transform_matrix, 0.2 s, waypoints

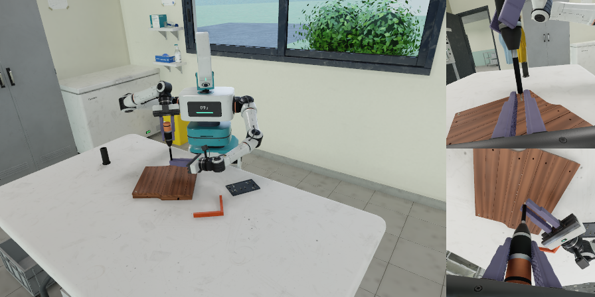R 532 -108 247, 52 13 -85, -25 97 0, 36. L 526 -102 111, -27 -96 -11, -96 27 1, 14. Base. Camera 1914 384 875, -89 -14 -44, -14 99 -4
right matrix: -0.819 -0.252 0.515 0.532 -0.214 0.968 0.133 -0.108 -0.532 -0.001 -0.847 0.247; gripper: 0.036
left matrix: -0.023 -0.964 -0.266 0.526 -0.104 0.267 -0.958 -0.102 0.994 0.006 -0.106 0.111; gripper: 0.014
base: 0.000 0.000 0.000

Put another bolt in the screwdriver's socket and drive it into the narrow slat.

right matrix: -0.818 -0.252 0.518 0.532 -0.213 0.968 0.134 -0.108 -0.535 -0.001 -0.845 0.249; gripper: 0.000
left matrix: -0.022 -0.964 -0.265 0.528 -0.105 0.266 -0.958 -0.091 0.994 0.007 -0.107 0.111
